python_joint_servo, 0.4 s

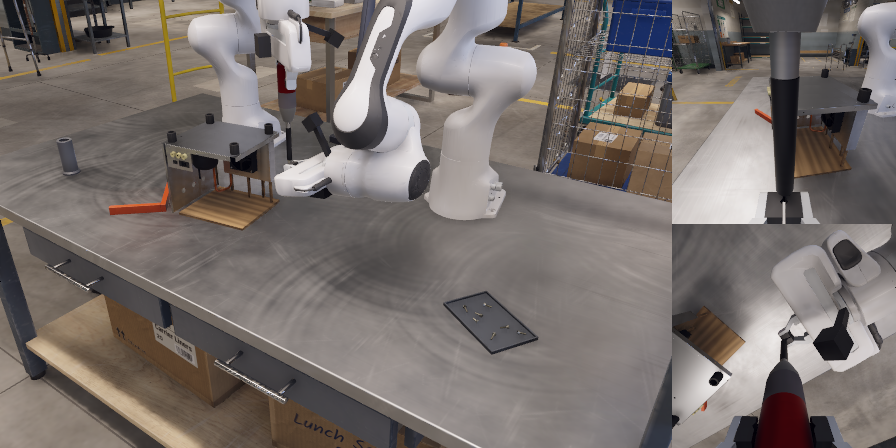R joints 54 18 -1 88 1 74 87, 456 163 1131, 0 0 -100, 57 82 0, 34. L joints -11 10 11 147 85 80 24, 458 171 958, 0 -99 -16, -100 0 0, 2. Camera 1266 853 1408, -71 -51 -48, -58 81 0
right.servo_j([0.942, 0.317, -0.025, 1.543, 0.011, 1.285, 1.526])
right.gripper.move(0.034)
left.servo_j([-0.195, 0.175, 0.192, 2.564, 1.492, 1.397, 0.413])
left.gripper.move(0.002)

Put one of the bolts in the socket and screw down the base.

right.servo_j([0.941, 0.317, -0.024, 1.543, 0.011, 1.286, 1.523])
right.gripper.move(0.000)
left.gripper.move(0.017)
